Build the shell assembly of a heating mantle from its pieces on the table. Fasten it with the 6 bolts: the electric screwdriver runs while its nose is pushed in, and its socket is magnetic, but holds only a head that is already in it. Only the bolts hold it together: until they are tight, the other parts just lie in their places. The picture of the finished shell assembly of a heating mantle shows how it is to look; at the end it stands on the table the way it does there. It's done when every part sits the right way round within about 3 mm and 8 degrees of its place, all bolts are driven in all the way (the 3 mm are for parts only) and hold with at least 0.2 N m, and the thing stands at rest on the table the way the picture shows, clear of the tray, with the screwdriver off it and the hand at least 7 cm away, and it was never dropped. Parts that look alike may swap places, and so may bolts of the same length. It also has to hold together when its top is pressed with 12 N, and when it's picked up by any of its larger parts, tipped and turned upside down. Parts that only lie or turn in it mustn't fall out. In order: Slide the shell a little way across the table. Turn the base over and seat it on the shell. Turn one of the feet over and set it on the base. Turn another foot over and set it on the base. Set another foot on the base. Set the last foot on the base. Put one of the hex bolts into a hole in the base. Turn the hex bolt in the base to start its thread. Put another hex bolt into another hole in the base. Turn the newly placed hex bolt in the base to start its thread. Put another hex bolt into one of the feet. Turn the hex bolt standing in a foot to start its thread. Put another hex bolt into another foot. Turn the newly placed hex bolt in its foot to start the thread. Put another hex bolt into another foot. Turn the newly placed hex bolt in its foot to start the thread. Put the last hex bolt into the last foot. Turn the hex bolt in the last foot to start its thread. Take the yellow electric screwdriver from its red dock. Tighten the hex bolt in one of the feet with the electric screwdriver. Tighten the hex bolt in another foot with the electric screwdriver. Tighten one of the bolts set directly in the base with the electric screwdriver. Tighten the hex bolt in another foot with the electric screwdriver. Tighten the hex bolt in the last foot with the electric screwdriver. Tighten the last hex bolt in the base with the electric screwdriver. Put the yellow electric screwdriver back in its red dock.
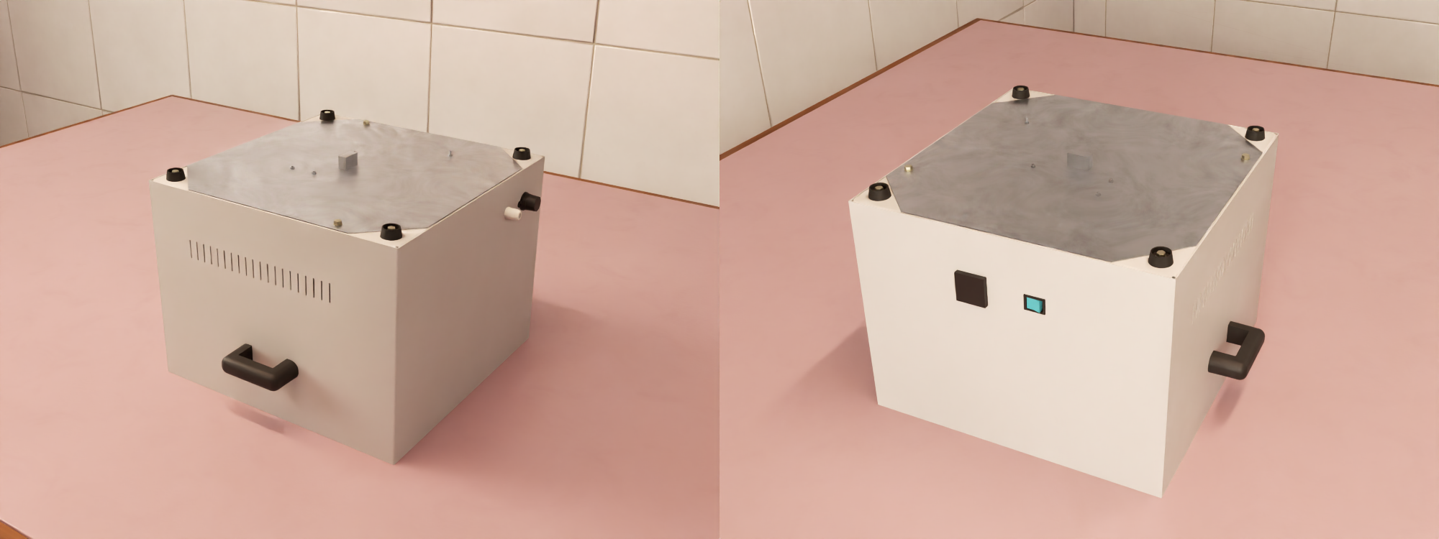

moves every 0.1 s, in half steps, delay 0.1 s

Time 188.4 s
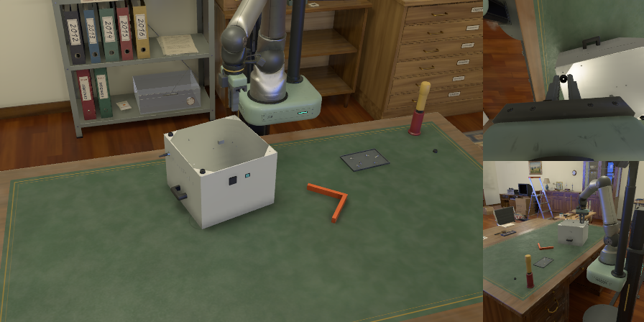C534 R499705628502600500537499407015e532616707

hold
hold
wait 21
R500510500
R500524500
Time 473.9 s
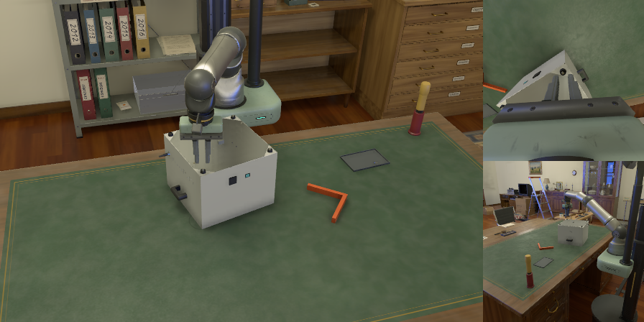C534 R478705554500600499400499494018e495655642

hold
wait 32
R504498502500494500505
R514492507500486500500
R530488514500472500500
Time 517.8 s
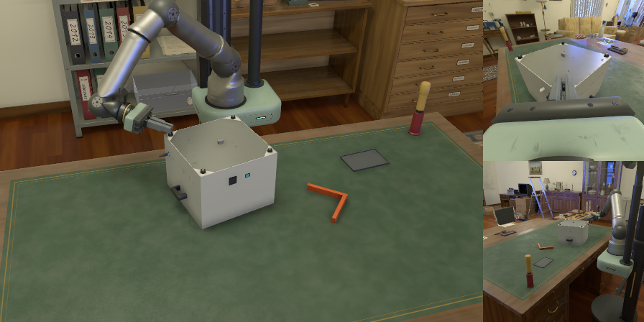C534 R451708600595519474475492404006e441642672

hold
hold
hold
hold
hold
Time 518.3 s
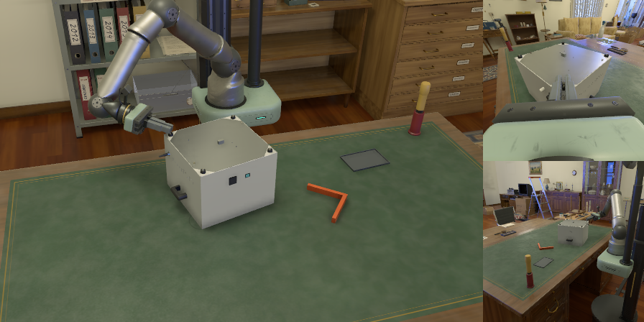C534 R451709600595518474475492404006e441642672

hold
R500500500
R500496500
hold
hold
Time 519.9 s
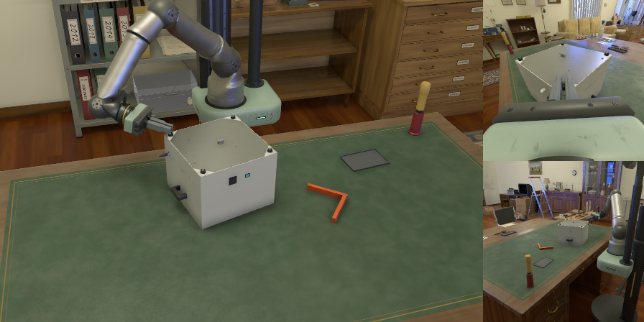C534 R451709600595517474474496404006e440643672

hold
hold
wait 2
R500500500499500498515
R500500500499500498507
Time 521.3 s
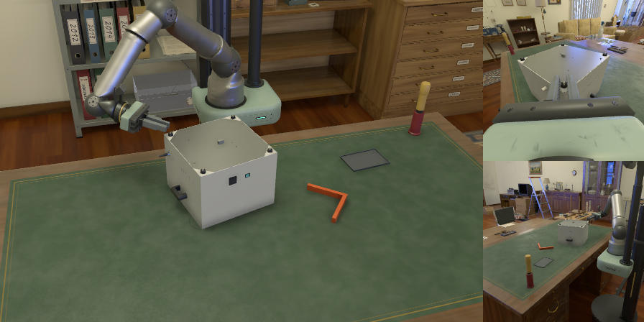C534 R447706601595517474474496404013e439643673

R483488504
R490494503
R496498501
hold
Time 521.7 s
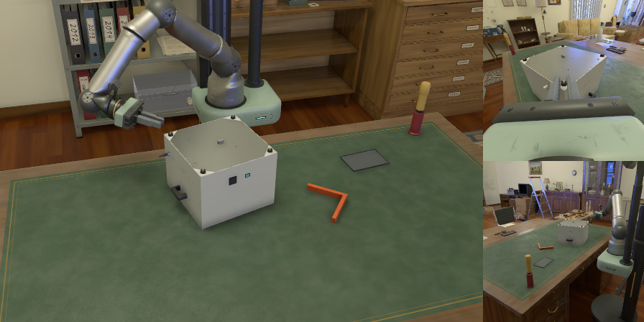C534 R444705602595517474474496404013e438643673

hold
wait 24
R500500500501500504507
R500500500503500513500
R503500500508500525500
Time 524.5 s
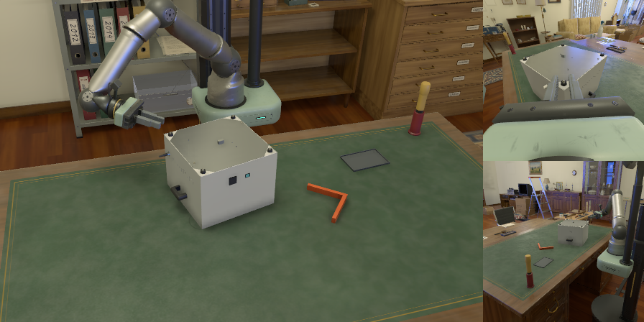C534 R444705602594521474474496403020e439642674

R504500499509502536500
R504500499511502545500
R503498500515500553500
R504498499515500555500
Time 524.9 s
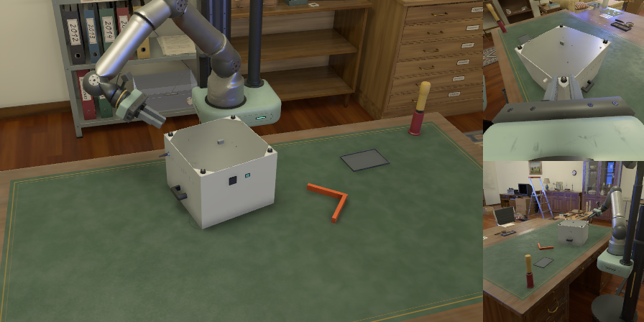C534 R445705602584548476474496403020e447635676

R506498501515502555500
R507498499515502555500
R509498498515500555500
R509500498516500557500
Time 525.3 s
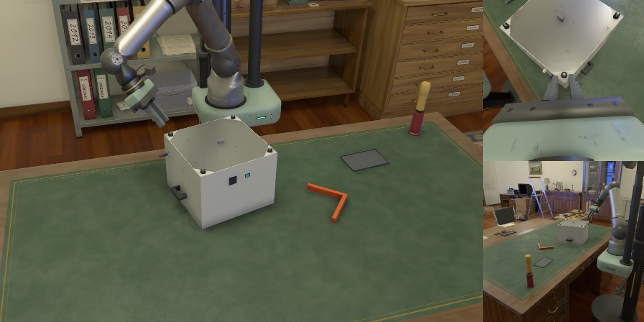C534 R447704602552584484475497403020e465624681

R512500498515500555500
R513502497514500554500
R515504496514500548500
R513502494511500538500
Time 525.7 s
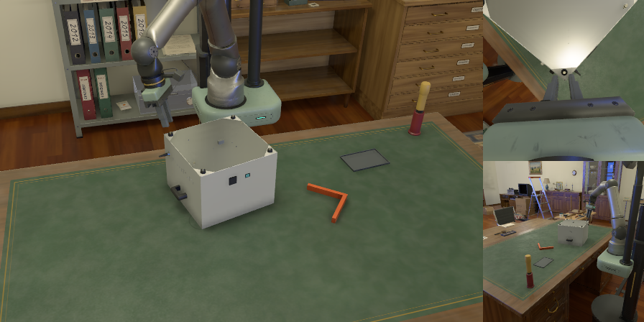C534 R450705601515599495476499403020e478621683

R509502498507500528500
R504502499504500517500
hold
R500500500
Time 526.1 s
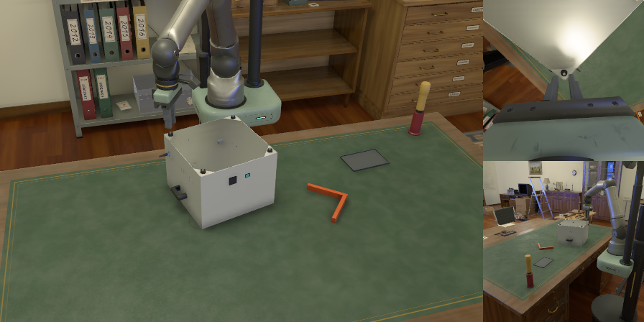C534 R451705600501600498476499403020e481620683

hold
hold
hold
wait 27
R500500500500496500493
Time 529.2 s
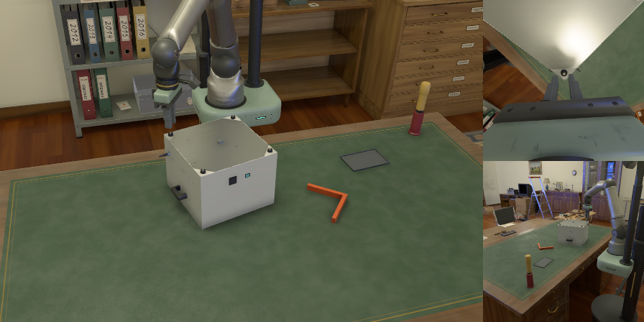C534 R451705601501600498476499403020e481620683

R500502500500466500500
R500504500500432500500
R500504500500418500500
R500502500500416500500
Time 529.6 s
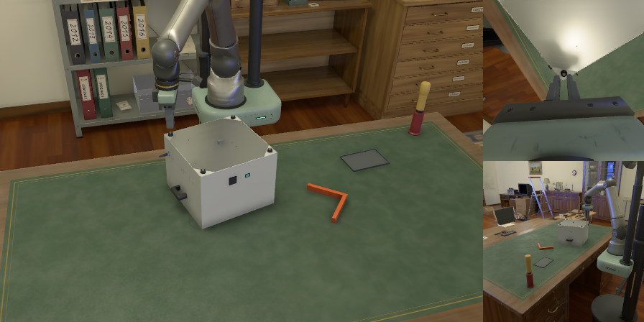C534 R451705600502600499511499401013e480620683

R501502502500416500500
R500504500500422500500
R499514498501452502500
R499522498501484502500
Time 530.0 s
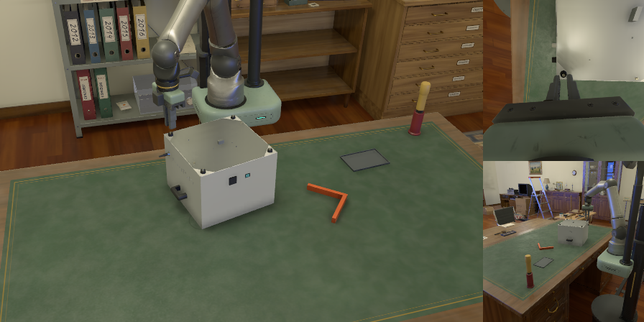C534 R451706600502600499564498424013e478620683

R499520498
R499514498
R500512500
R500510500
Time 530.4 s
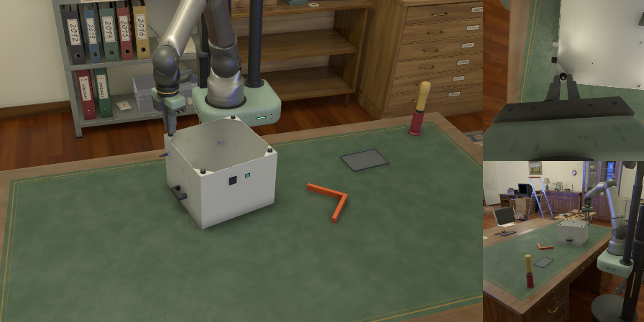C534 R451710600502600500567499425013e478621682

hold
hold
hold
hold
Re510502497
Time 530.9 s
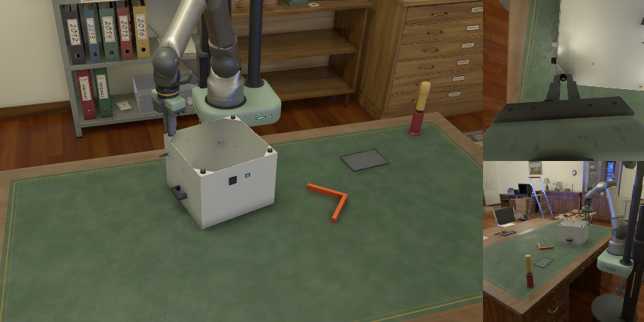C534 R451711600502600500566499425013e478621681

R500500500500500500497
hold
R500500500500500500497
hold
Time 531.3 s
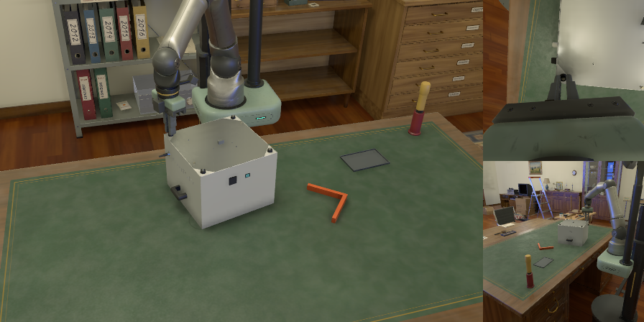C534 R451711600502600500566499425006e479622681

R500500500500500500497
hold
hold
hold
hold
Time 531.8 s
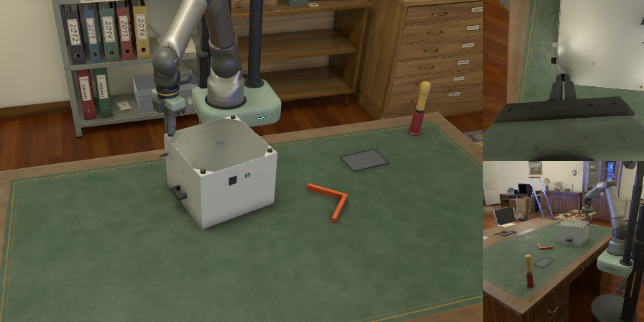C534 R451711600502600500566499425005e479622681

R500500500500500500507
hold
hold
hold
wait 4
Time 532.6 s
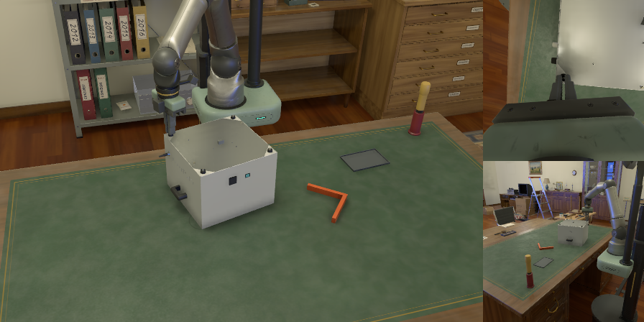C534 R451711600502600500566499425005e479622681

hold
R500500500500500500506
hold
R498500501499490498500
R498502501500458500500
R500502500500426500500
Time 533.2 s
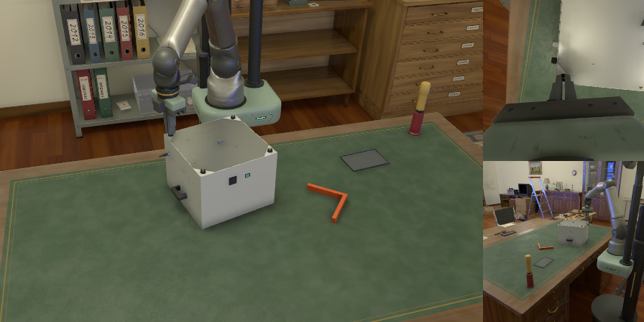C534 R451711600502600500569498427005e479622681

R500502500500412500500
R500502500500410500500
R500502500500410500500
R500502500500410500500
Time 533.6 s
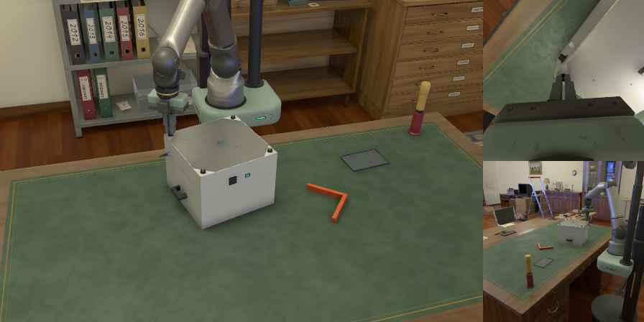C534 R451711601502600501599498490005e476622682

R500502500501410502500
R498502501501410502500
R498502501500410500500
R498502501500410500500
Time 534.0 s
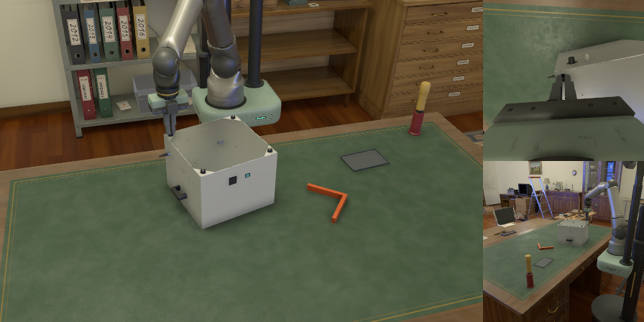C534 R451711601501600502583499556005e473622683

R498502501500412500500
R497502500500412500500
R499502498501410502500
R499502498501410502500
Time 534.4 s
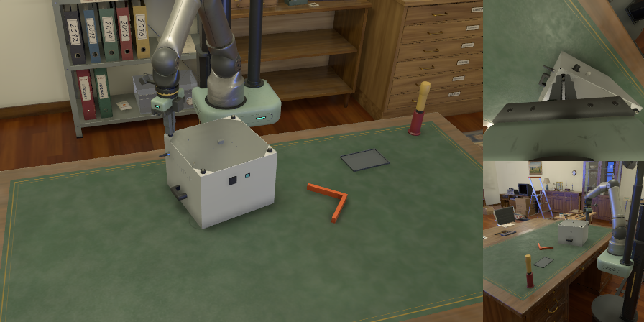C534 R451711601500600501528499596005e470622684

R500502500500410500500
R500502500500410500500
R500504500500410500500
R500504500500410500500
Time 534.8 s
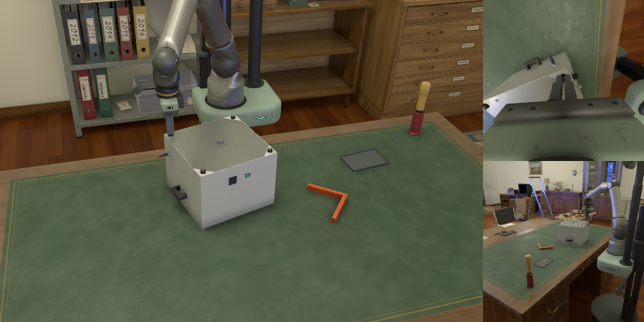C534 R451711601499600501468499595005e468622684

R500504500500412500500
R500504500500412500500
R500504500502444499500
R500504500500516500500
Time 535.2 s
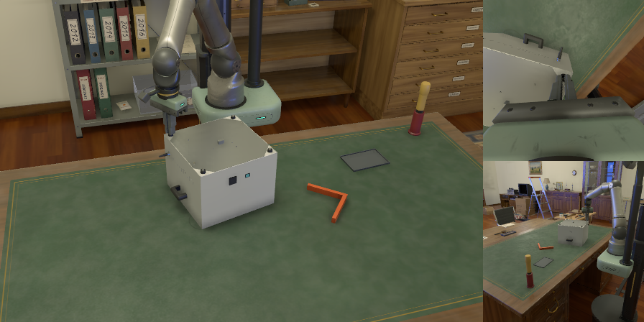C534 R450711601499600500413499549005e464623685

R500504500500572500500
R500504500500592500500
R500504500500594500500
R500504500500594500500
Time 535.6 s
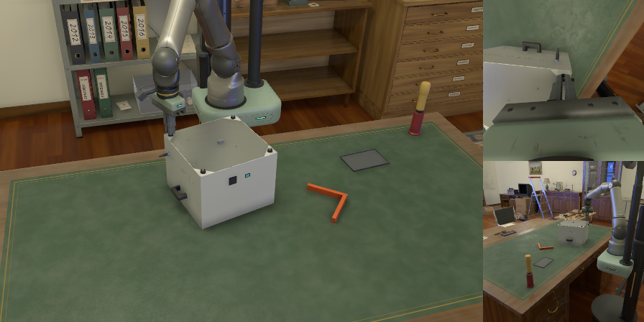C534 R450711601499600500440499580005e467622684

R500504500500594500500
R500504500500594500500
R500504500500594500500
R500504500502594499500
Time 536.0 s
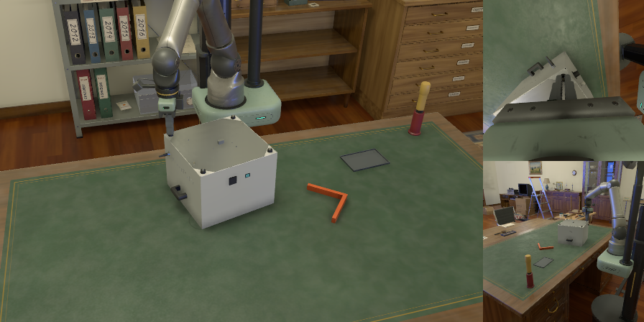C534 R451711601499600501506499600005e470622684

R500504500502592499500
R500504500500594500500
R500504500501594502500
R500504500500594500500
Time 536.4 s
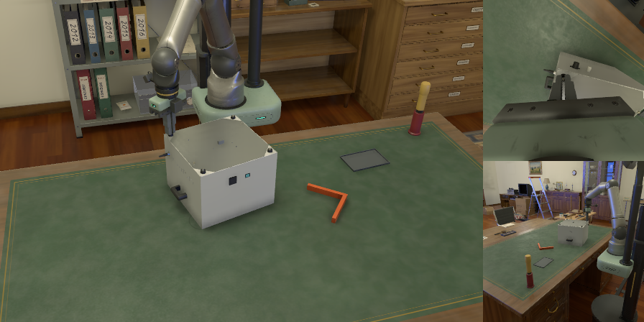C534 R451711601501600501569498573005e473622683

R500504500500594500500
R500504500500594500500
R500504500500594500500
R500504500500594500500
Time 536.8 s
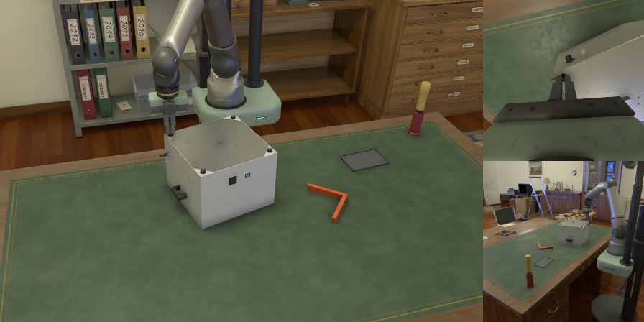C534 R451711601501600501600498502005e477622682

R500504500502592499500
R500504500502594499500
R500504500500594500500
R500504500500594500500
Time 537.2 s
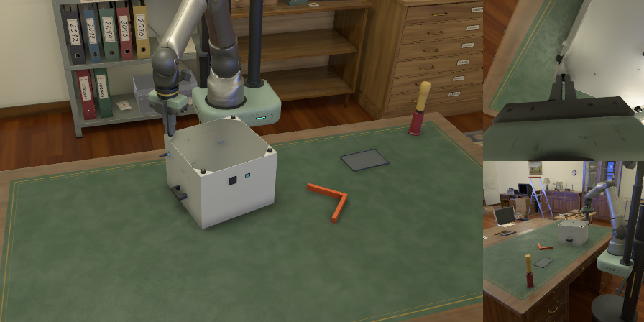C534 R451711600502600500578498437005e480622680

R500504500500594500500
R500504500501594502500
R500504500500594500500
R500504500500594500500
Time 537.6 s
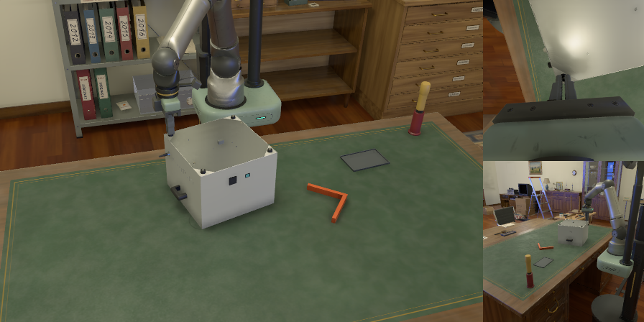C534 R451711600502600499527499404005e482622680

R500504500500592500500
R500504500500594500500
R500504500500594500500
R500504500500594500500
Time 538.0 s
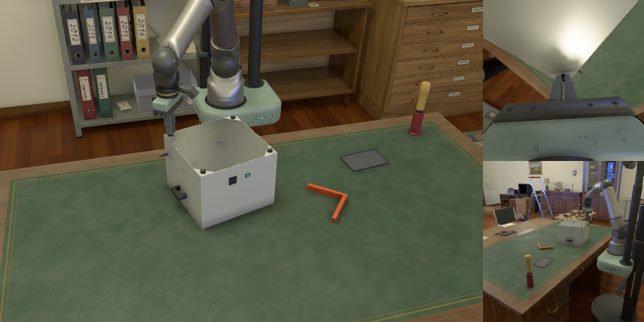C534 R450711600501600498459499409005e485622679

R500504500500594500500
R500504500500594500500
R500504500501594502500
R500504500501594502500
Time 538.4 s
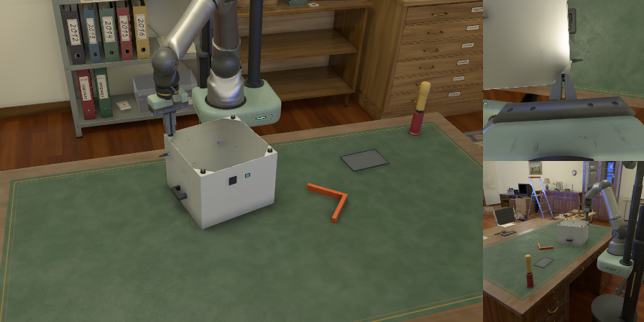C534 R450711601500600498410499457005e489623677

R500504500500588500500
R500504500500558500500
R500504500500524500500
hold
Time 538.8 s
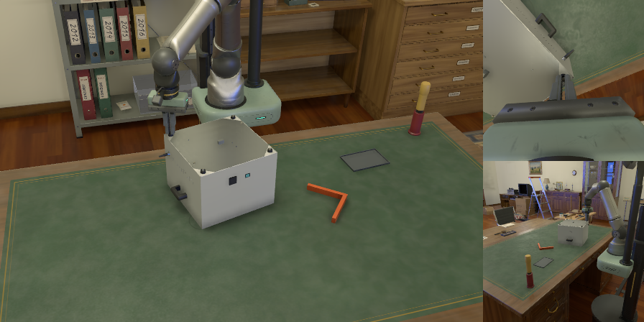C534 R450711601499600499401499514005e492624676

hold
Re524508488
R500504500500502500490
R500500500
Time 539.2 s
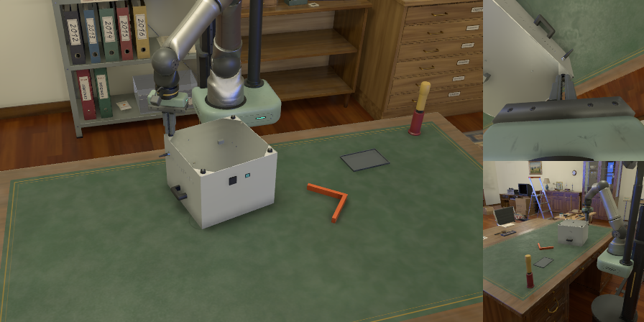C534 R450711601499600499401499516005e495625674

R500496500
R500494500
R500494500500500500500
hold
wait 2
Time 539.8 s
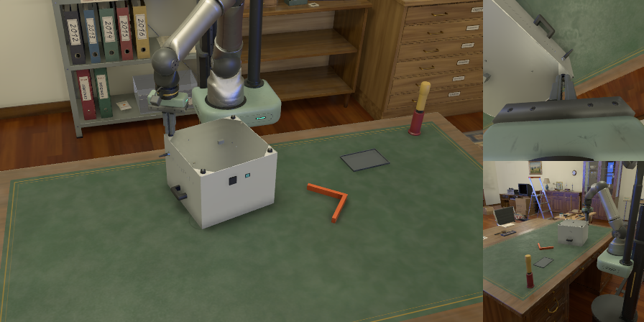C534 R450711601499600499401499516005e495625674

R500494500500500500514
hold
hold
hold
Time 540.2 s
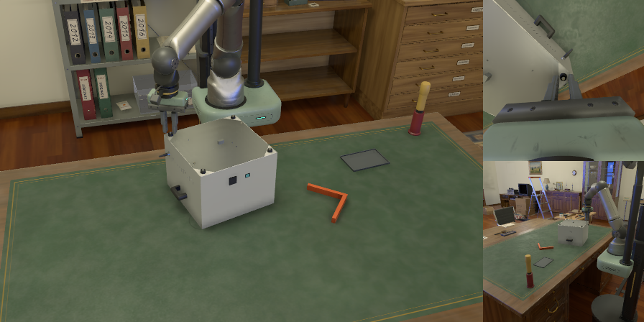C534 R450710601499600499401499516019e495624675

hold
R500492500
R500480500
R500472500
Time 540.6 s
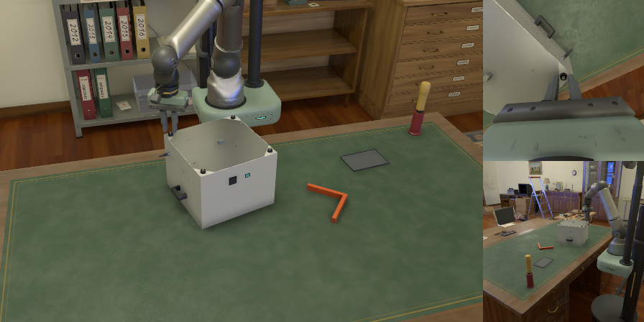C534 R450709601499600499401499516019e495624675

R500474500
R501482502
hold
hold
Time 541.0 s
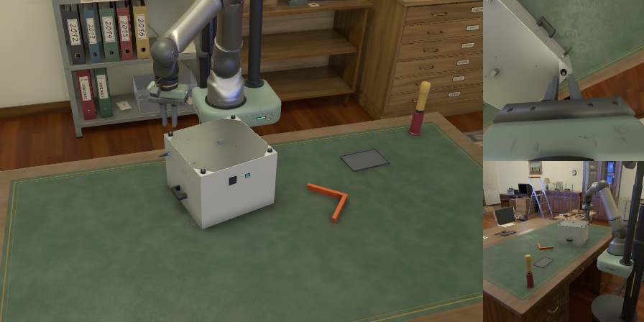C534 R450704601499600499401499516019e495623676

hold
hold
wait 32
R500500500500500500504
R507496502500496500500
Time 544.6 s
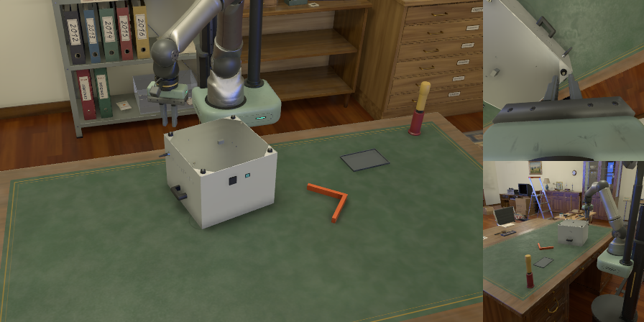C534 R450704601499600499401499516023e495623677

R522490508500488500497
R542486517500476500500
R561484527500464500500
R579488533500456500500
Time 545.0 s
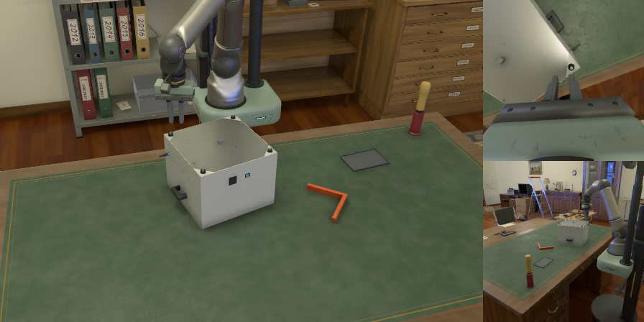C534 R457702604499600499400499503020e496621681

R589492535500454500500
R593496534500452500500
R592500530500452500500
R591504528502452499500
